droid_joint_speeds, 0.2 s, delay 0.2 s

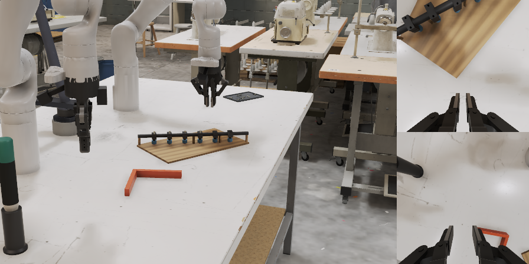R joints 3 15 37 121 -12 48 68, 349 -481 931, 0 0 -100, -45 89 -1, 34. L joints -10 42 -54 108 46 59 21, 435 196 866, -1 12 -99, -100 -4 0, 11. Camera 946 -1485 1326, -30 90 -31, 95 32 1

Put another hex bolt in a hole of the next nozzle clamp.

[0.00, 0.00, 0.00, 0.00, 0.00, 0.00, 0.00, 0.60, -1.06, -0.02, -0.20, 0.30, -0.19, -0.47, 0.54, 0.87]
